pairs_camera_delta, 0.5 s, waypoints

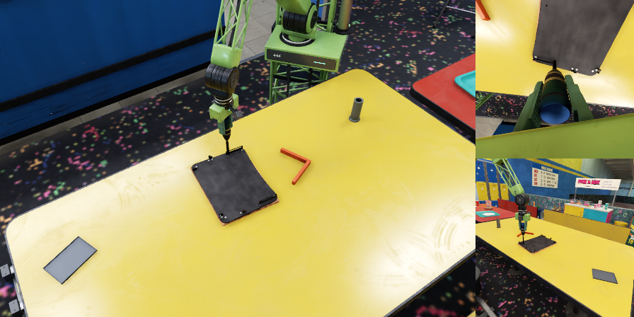R -44 -107 1535, 3 67 74, -58 61 -53, 36. Base. Camera 1971, -3 -68 -73

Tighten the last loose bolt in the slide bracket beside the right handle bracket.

position x=-2 y=+1 z=-1 rotation rx=-0.2 ry=-10.0 rz=-11.0 grip=-10 | base forward=+0 left=+0 turn_left=+0.0
